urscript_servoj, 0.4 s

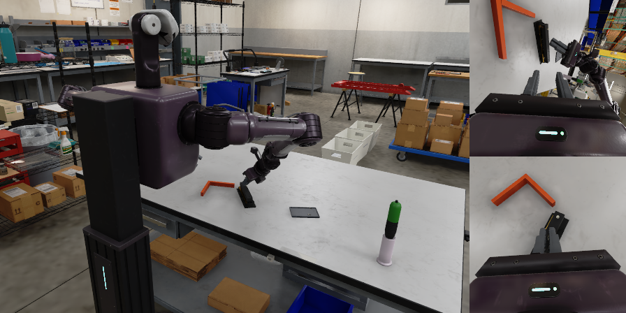R joints 84 37 -118 85 -19 16 -110, 559 -43 68, 18 66 -73, 96 -27 -1, 6. L joints 77 82 -109 124 -12 13 -30, 436 137 170, 37 -78 -50, 22 -45 86, 32. Torso joints 724. Base. Camera -654 -758 719, 79 51 -35, 55 -84 2
servoj([1.4742, 0.6440, -2.0618, 1.4905, -0.3287, 0.2719, -1.9205]) # right
rq_move(241) # right
servoj([1.3470, 1.4332, -1.8957, 2.1577, -0.2085, 0.2259, -0.5210]) # left
rq_move(181) # left
set_torso([0.724])
set_base([0.000, 0.000, 0.0000])

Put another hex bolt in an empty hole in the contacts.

servoj([1.4559, 0.6126, -2.0560, 1.4614, -0.3214, 0.2660, -1.9160]) # right
rq_move(255) # right
set_base([0.000, 0.000, 0.0002])
